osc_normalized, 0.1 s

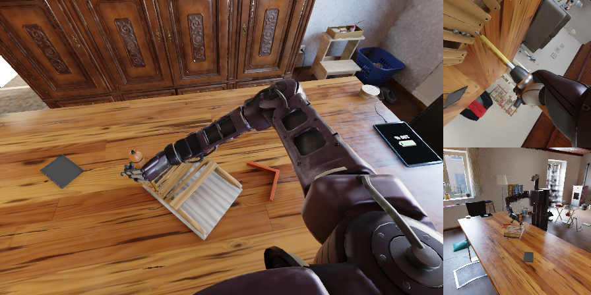R 498 85 199, 65 76 -11, -76 62 -19, 0, tips 16 59 95, 18 63 105, 4 35 101, -10 50 101, -21 75 91. Base. Head -24 53. Camera 118 -32 688, 55 -24 -80, -41 -91 0

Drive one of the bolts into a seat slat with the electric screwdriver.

[0.000, 0.000, 0.000, 0.000, 0.000, 0.000, 1.00, 0.000, 0.000, 0.000, 0.000, 0.000, 0.000, 0.000, 0.000, 0.000, 0.000, 0.000, 0.000, 0.000, 0.000, 0.000, 0.000, 0.000, 0.000, 0.000, 0.000]
